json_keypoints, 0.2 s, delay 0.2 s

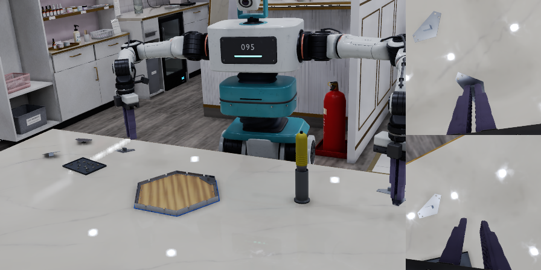R 276 -432 101, 0 0 -100, 66 75 0, 26. L 499 515 69, -1 0 -100, 41 91 0, 7. Base. Camera 1833 517 721, -87 -37 -34, -36 93 -7
{"right": {"points": [276.4, -432.1, 221.3, 260.9, -448.7, 101.3, 290.8, -414.4, 101.3]}, "left": {"points": [499.5, 515.2, 188.8, 504.1, 527.6, 68.8, 493.3, 503.3, 68.8]}, "base": [0.0, 0.0, 0.000]}

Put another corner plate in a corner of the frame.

{"right": {"points": [257.4, -453.6, 212.4, 237.5, -465.5, 92.5, 276.2, -441.4, 92.4]}, "left": {"points": [540.9, 436.1, 194.8, 545.2, 445.2, 74.9, 536.5, 427.2, 74.8]}, "base": [-0.1, 0.0, 0.000]}
